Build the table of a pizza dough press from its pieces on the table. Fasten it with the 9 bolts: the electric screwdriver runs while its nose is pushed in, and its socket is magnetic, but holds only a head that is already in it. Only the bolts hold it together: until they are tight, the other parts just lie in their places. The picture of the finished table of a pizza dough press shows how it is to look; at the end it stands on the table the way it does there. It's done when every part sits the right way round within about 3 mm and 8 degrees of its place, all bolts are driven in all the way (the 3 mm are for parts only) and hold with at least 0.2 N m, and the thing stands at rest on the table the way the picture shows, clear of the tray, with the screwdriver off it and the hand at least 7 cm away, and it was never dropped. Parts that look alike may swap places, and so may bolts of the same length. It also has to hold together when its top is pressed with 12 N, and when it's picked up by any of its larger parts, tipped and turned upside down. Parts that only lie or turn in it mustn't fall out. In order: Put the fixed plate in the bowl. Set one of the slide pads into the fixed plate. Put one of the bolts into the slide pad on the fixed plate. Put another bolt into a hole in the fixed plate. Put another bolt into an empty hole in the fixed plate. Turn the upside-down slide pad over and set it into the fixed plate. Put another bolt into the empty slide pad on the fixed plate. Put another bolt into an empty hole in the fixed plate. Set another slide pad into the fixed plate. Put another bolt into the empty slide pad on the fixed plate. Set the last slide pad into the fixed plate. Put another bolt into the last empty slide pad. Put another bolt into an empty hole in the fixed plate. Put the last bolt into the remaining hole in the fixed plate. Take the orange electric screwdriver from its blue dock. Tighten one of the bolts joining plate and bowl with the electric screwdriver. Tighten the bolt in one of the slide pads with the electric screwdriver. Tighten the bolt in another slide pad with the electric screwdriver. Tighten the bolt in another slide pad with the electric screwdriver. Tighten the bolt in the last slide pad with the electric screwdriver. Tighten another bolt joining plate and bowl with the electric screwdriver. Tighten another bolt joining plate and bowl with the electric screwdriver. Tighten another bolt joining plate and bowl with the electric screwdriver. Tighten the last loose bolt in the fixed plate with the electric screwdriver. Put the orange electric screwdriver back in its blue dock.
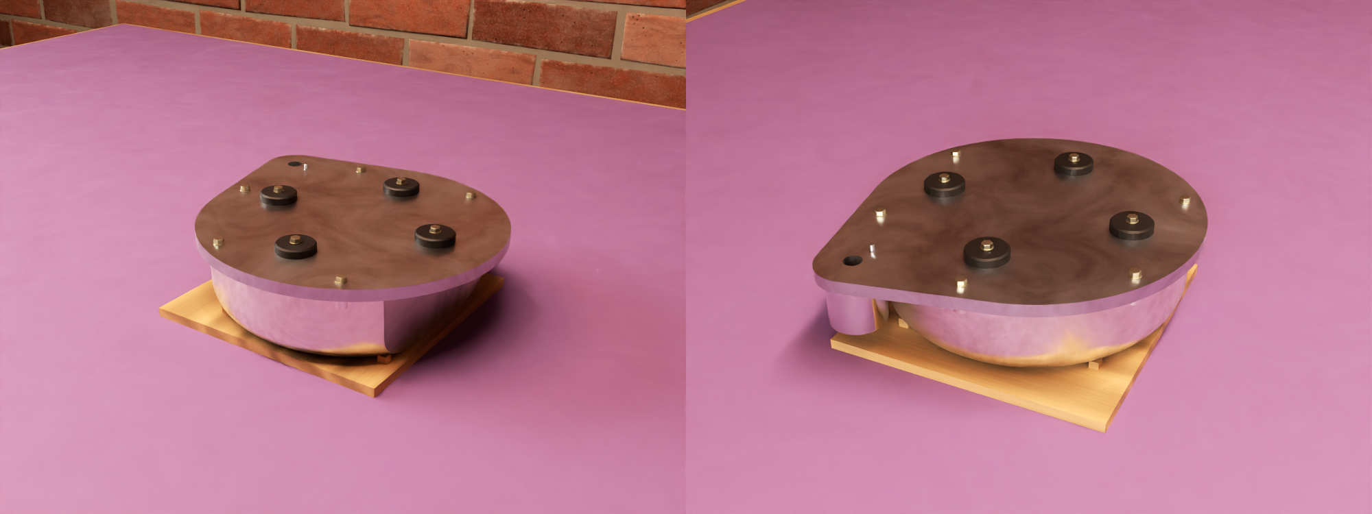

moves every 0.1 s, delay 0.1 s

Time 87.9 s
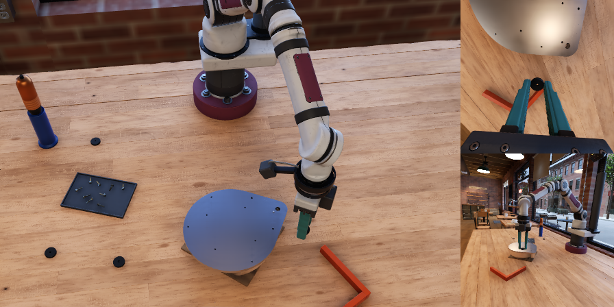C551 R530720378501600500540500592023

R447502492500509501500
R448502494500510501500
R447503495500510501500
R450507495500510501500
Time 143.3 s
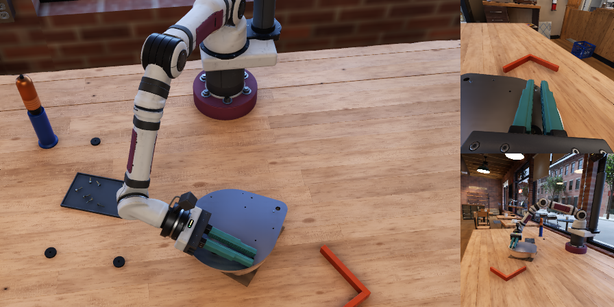C551 R511726367590531470468501405011

hold
hold
hold
hold
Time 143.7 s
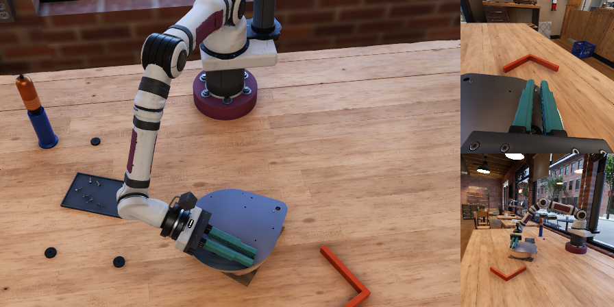C551 R511726367590531470468501405011

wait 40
R500499500
R500495500
R499491500
R494486502503500502500
R487483505507499505503
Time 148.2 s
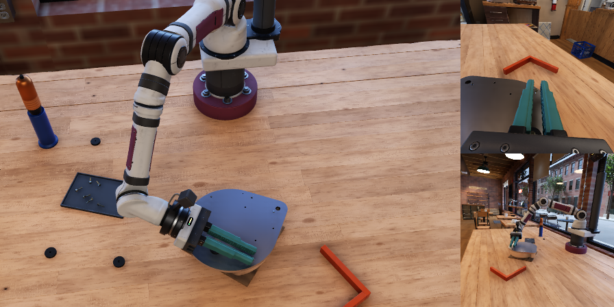C551 R510722367590532470468502405011

R475488512514499510500
R463494518520499514500
R455497522522500516500
R452499525521501517500
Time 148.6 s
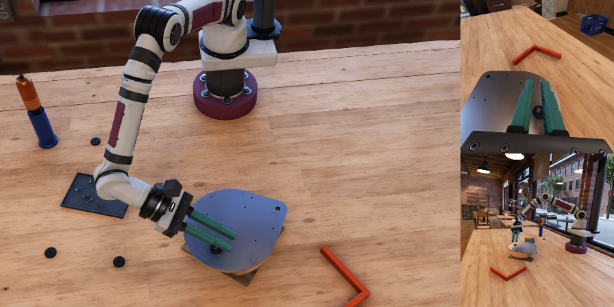C551 R496718374582554481466520408014

R451500526519502518500
R450501527518502519500
R451502528517503519500
R452503529515504519500
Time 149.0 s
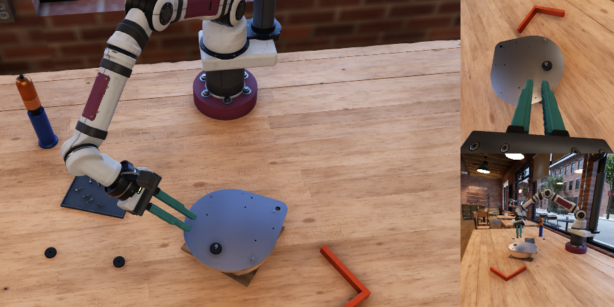C551 R476719385565576495456532416014

R454504529514505518500
R456504528512505518500
R455506529511505519500
R454507531510506519500
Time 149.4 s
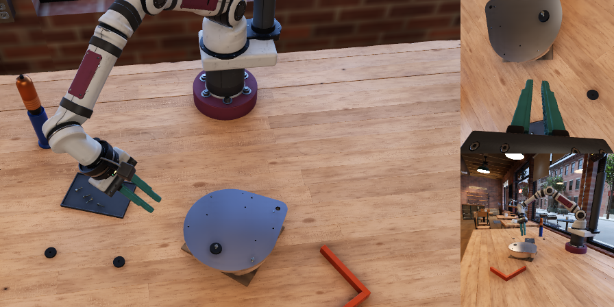C551 R457721397544590505441533426014

R455510532509506520500
R456513533507506521500
R457517533506507521500
R458520532504507521500
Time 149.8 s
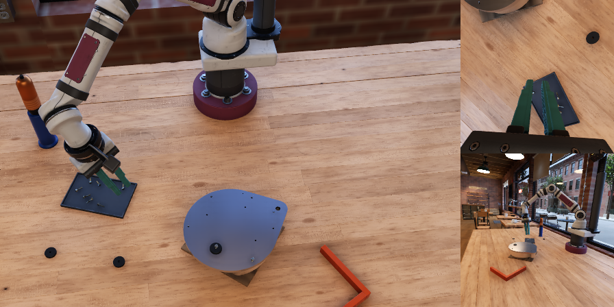C551 R441725409522597510428523435014

R463524529503506520500
R470527526502506518500
R479525518501504513500
R488519511500502509500
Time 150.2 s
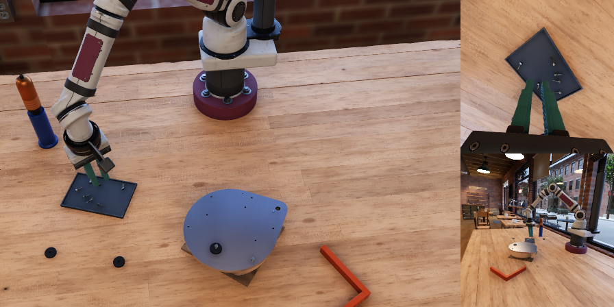C551 R427735421498599513418506443014

R495511505
hold
hold
hold
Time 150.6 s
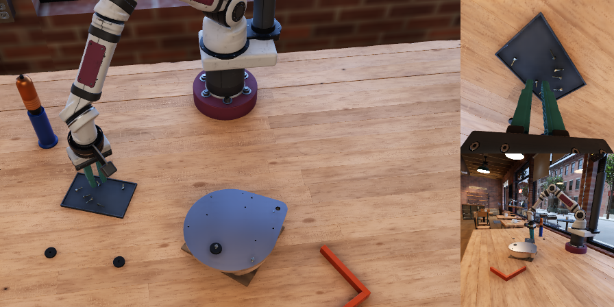C551 R425739423492599513417501444014

hold
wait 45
R500500500500500500496
R500502501
R501505501
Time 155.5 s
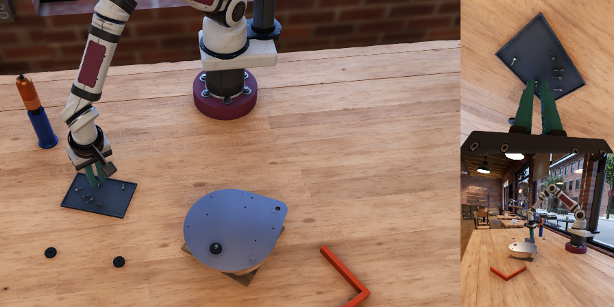C551 R425739423492599513418501443010

R501506501
R500506500
R500506500
R500505500
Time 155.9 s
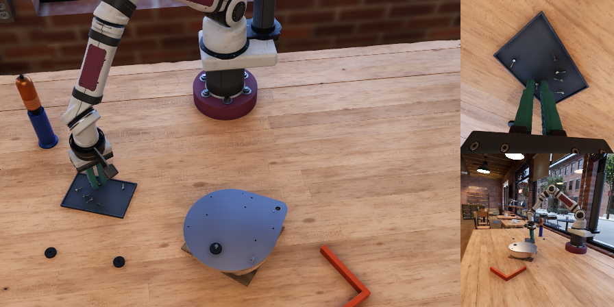C551 R425742423492599513418501443010

R500504500
R500503500
R500502500
hold
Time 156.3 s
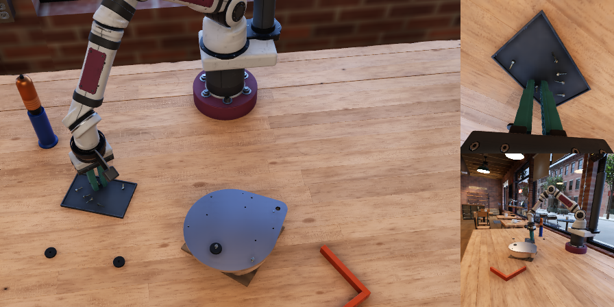C551 R425743423492599513418501443010

R500501501500500500497
hold
hold
hold
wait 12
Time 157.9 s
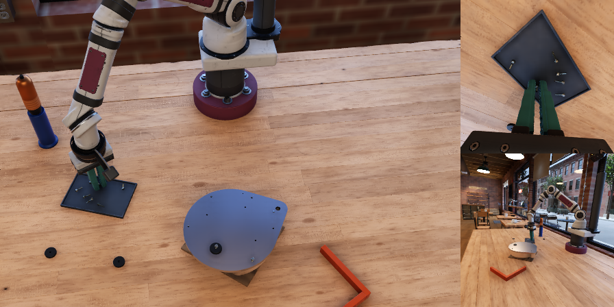C551 R425743423492599513418501443007

hold
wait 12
R501497500
R502491499
R505479497501499498500
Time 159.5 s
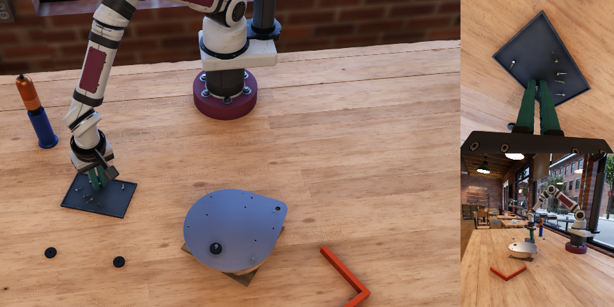C551 R425742423492599513418501443007

R509467495501498495500
R515460491501496491500
R522460486502494488500
R531465482502492484500
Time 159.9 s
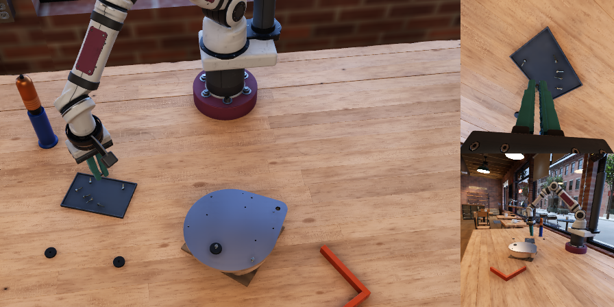C551 R431726419502599514421510439007

R538470479501491481500
R541478478499491480500
R543486477498491480500
R546494476496492479500
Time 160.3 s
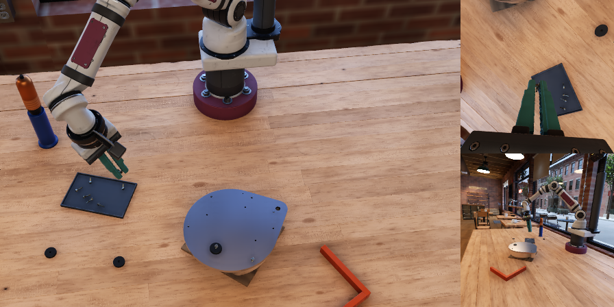C551 R445717411523596515433527431007

R550498475495492478500
R550500477493492478500
R549500480492492479500
R549500481490493480500
